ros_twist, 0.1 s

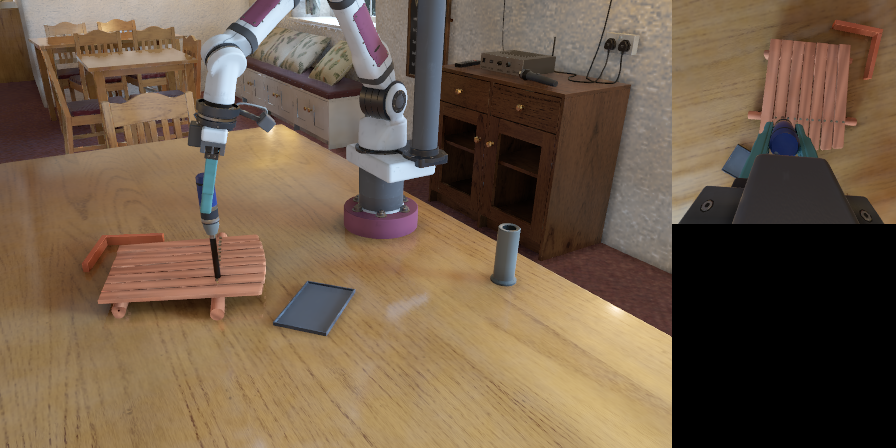R 427 114 181, 19 -8 -98, -35 -94 1, 30. Camera 664 1038 550, -43 -81 -41, -88 47 -1

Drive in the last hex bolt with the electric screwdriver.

twist: {linear: {x: 0.000, y: 0.000, z: 0.020}, angular: {x: 0.00, y: 0.00, z: 0.00}}
gripper: {position: 0.020}
